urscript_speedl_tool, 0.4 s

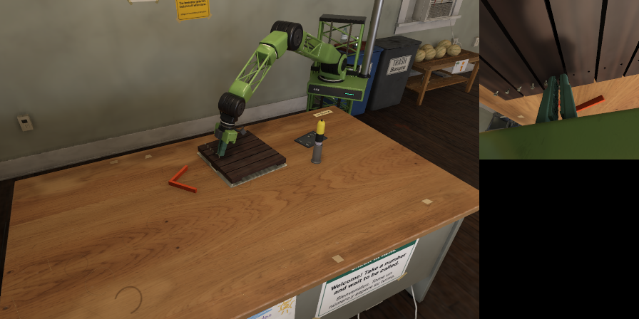R -94 825 1256, -24 96 -14, 54 1 -84, 6. Base. Camera 876, 0 56 83, 100 1 0

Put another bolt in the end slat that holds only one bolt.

speedl(in_tool([0.002, -0.002, 0.010, 0.00, 0.00, 0.00]), a=5)
rq_move(255)
set_base([0.000, 0.000, 0.000])
